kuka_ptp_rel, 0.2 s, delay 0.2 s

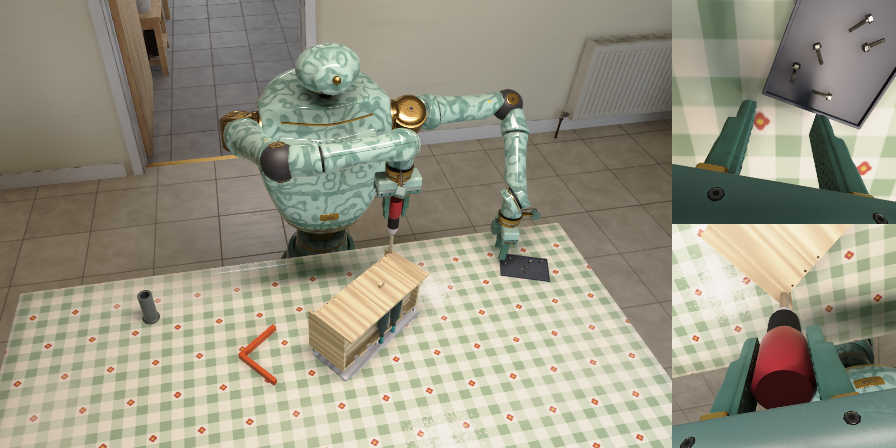R joints 116 -10 -85 80 -112 116 52, 386 129 328, 0 -1 -100, 1 -100 1, 36. L joints 66 97 -94 110 -117 64 77, 298 519 40, 0 0 -100, 98 -20 0, 44. Torso joints 295. Base. Camera 1487 -243 1318, -73 14 -67, 18 98 1

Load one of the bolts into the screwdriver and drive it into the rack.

R: PTP_REL {A1 0.00, A2 0.02, A3 0.01, A4 0.05, A5 0.00, A6 0.00, A7 0.03}
R: GRIP(0.0)
